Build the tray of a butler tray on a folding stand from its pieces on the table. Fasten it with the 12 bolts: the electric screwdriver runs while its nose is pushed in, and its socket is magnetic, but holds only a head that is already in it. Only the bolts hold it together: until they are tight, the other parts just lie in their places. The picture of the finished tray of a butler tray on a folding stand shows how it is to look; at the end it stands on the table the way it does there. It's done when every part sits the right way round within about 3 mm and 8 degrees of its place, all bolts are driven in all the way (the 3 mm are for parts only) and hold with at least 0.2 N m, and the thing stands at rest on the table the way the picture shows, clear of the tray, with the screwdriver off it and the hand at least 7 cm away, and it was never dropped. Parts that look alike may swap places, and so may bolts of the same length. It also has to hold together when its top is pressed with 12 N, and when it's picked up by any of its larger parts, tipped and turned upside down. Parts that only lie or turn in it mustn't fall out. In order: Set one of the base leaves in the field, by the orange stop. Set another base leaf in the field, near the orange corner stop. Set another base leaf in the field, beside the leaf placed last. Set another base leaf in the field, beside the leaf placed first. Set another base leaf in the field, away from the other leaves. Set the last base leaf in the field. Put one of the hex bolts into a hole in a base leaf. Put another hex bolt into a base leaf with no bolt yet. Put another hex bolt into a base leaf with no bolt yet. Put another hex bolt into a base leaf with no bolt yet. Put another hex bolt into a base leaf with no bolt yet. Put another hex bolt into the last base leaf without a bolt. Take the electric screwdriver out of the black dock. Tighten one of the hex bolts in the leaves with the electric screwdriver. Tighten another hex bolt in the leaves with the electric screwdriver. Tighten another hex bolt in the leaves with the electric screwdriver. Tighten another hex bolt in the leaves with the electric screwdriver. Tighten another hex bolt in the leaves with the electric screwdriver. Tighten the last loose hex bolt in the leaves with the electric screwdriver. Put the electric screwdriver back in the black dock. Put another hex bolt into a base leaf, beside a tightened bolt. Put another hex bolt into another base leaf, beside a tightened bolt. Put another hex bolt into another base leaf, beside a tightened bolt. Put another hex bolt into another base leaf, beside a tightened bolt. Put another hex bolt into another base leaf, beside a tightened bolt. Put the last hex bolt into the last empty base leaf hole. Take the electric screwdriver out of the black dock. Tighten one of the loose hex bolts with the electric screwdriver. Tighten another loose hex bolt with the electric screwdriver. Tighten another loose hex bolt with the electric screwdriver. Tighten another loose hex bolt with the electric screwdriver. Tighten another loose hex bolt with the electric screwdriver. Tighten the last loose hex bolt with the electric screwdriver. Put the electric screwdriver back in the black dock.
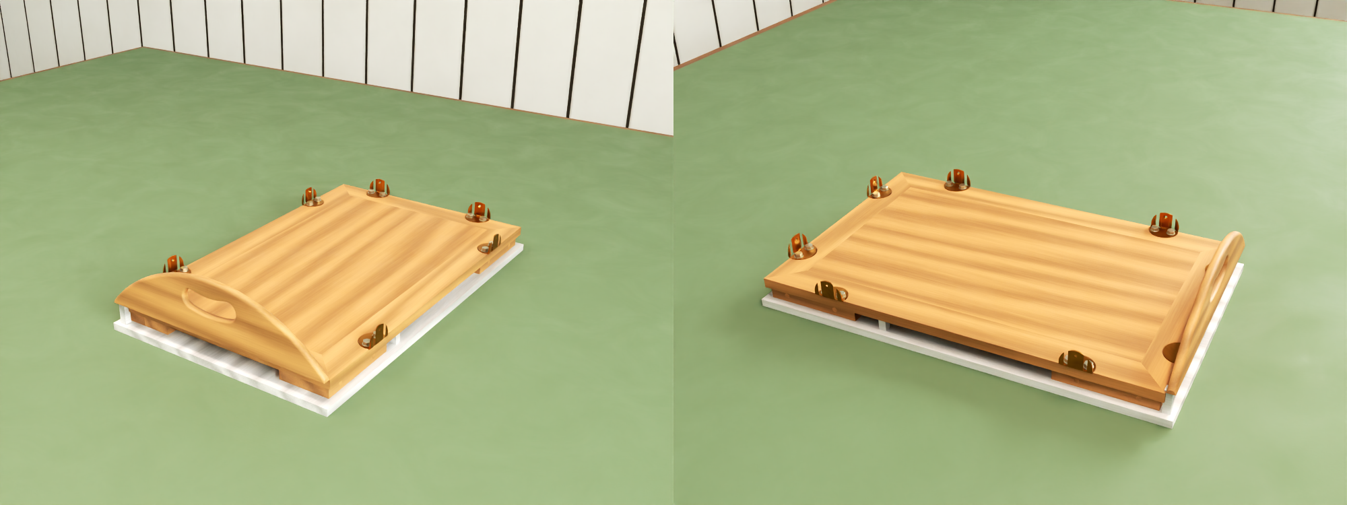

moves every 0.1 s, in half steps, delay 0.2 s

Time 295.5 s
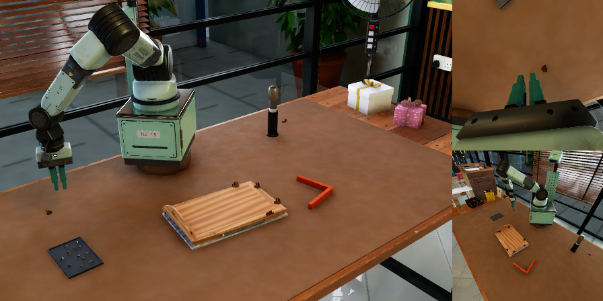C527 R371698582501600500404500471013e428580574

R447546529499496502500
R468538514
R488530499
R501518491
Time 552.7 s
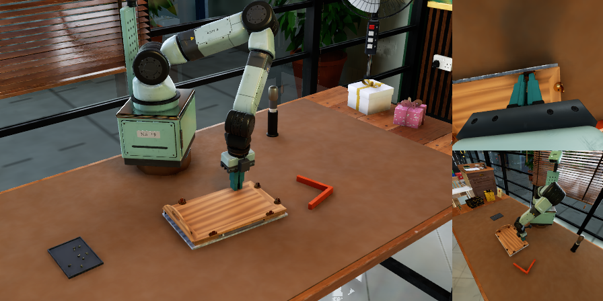C527 R504714603495599511587499550008e525593646

hold
hold
hold
hold
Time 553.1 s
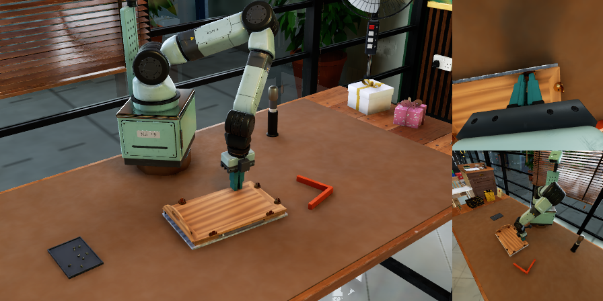C527 R504714603495599511587499550008e525593646

hold
hold
hold
hold
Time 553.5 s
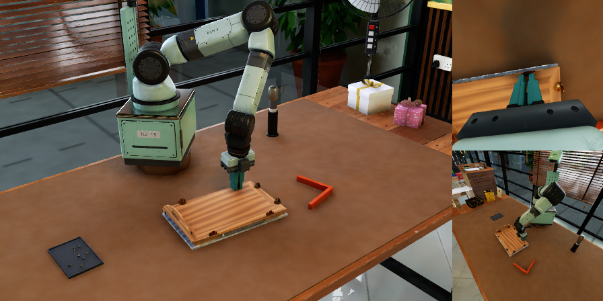C527 R504714603495599511587499550008e525593646

hold
hold
hold
hold
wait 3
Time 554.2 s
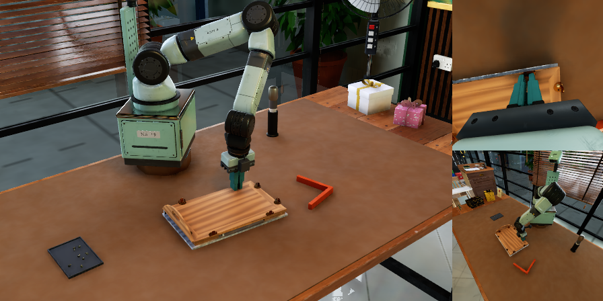C527 R504714603495599511587499550008e525593646

hold
hold
hold
hold
hold
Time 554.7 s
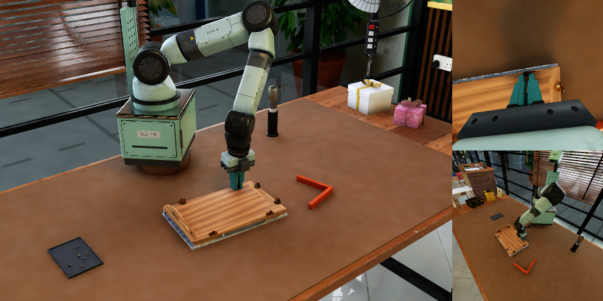C527 R504714603495599511587499550008e525593646

R498498499497502500500
R498494499496502499500
R499492502495504497500
R500492500495504497500
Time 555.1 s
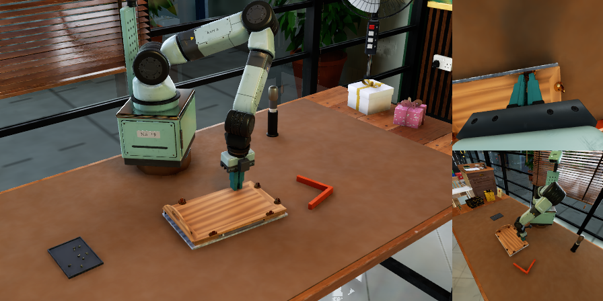C527 R504714603495599510587500549009e525593646

R500492500495504497500
R498494499494504498500
hold
R500500500498502499500
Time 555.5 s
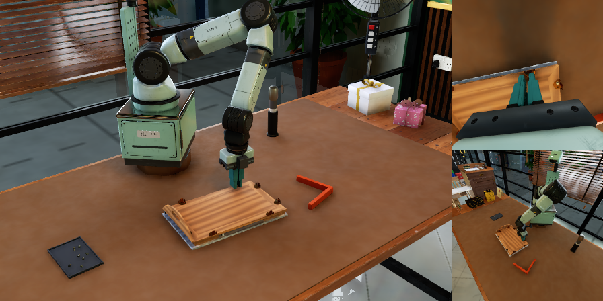C527 R503712603497600505589500546009e524590648

hold
R500500500500500500497
hold
R500500500500500500497
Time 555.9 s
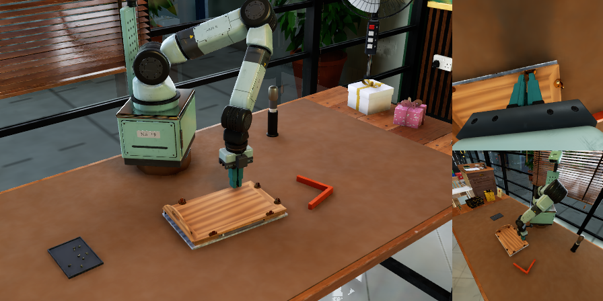C527 R503712603498600505589500545009e524590648

hold
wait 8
R500502500
R500504500
R500504500
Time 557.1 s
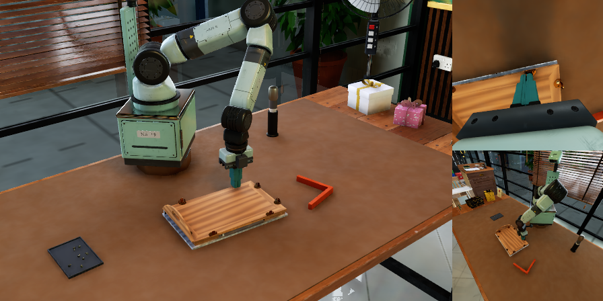C527 R503712603498600505589500546001e524590648

R502504501
hold
R500504500
hold
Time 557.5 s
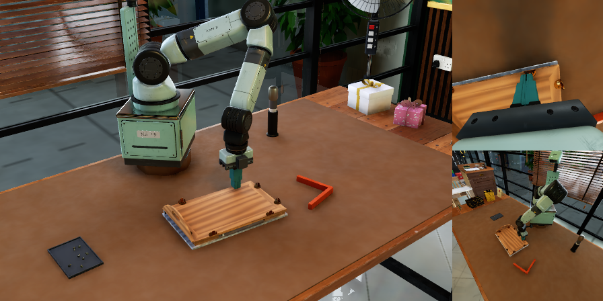C527 R503713603498600505589500546001e524591648

R500504500
hold
hold
hold
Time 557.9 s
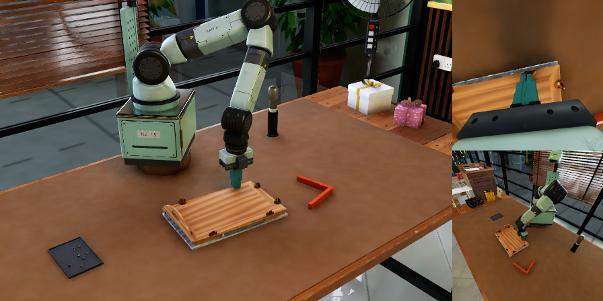C527 R503713603498600505589500546001e524591648

hold
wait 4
R501504498
hold
hold
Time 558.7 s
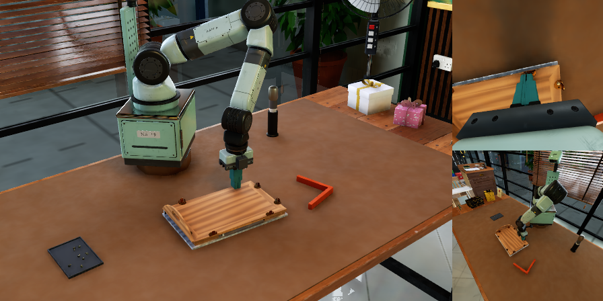C527 R503713603498600505589500546001e524591648

R501504496
hold
R502502497
R501502498
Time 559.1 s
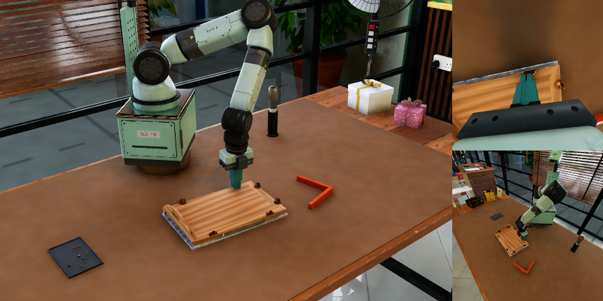C527 R503713603498600505589500546001e524591648

R501504498
R500504497
hold
R500502497
